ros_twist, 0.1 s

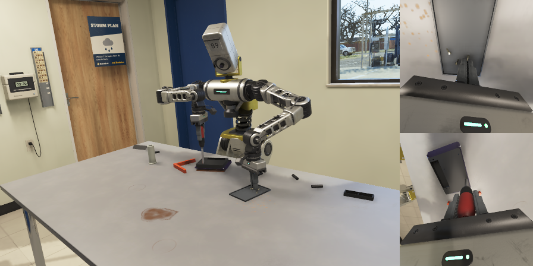R 373 73 179, 0 0 -100, 93 38 0, 30. L 420 416 15, 0 0 -100, -32 -95 0, 2. Base. Camera 1415 1137 549, -68 -70 -23, -70 71 -9

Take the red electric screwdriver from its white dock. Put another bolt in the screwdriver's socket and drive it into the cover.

right_twist: {linear: {x: 0.000, y: 0.000, z: 0.000}, angular: {x: 0.00, y: 0.00, z: 0.00}}
right_gripper: {position: 0.020}
left_twist: {linear: {x: 0.001, y: 0.003, z: 0.031}, angular: {x: 0.00, y: 0.00, z: 0.00}}
left_gripper: {position: 0.000}
cmd_vel: {linear: {x: 0.000, y: 0.000}, angular: {z: 0.00}}
